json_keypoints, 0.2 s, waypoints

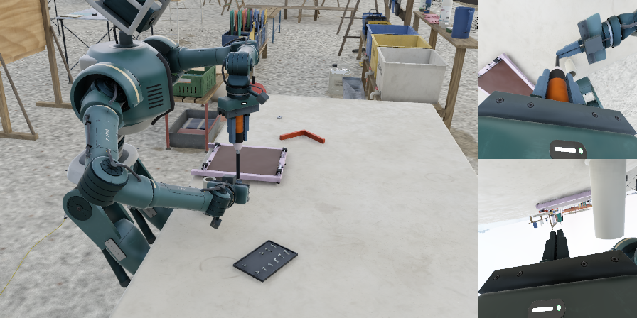R 385 -122 100, 9 97 -24, -100 9 0, 2. L 385 -108 243, 0 0 -100, -70 -72 0, 30. Base. Camera 602 -1349 738, -16 90 -41, 98 17 1
{"right": {"points": [374.7, -237.5, 129.0, 396.1, -122.6, 99.8, 374.5, -120.6, 99.8]}, "left": {"points": [385.4, -108.7, 362.8, 367.4, -126.5, 242.9, 402.5, -90.4, 242.8]}, "base": [0.0, 0.0, 0.000]}

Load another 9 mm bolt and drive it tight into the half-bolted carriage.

{"right": {"points": [373.5, -237.3, 130.7, 394.2, -122.5, 100.9, 374.1, -120.7, 100.7]}, "left": {"points": [385.1, -107.5, 362.8, 380.0, -116.2, 242.8, 389.3, -98.5, 242.8]}, "base": [0.0, -0.3, 0.000]}
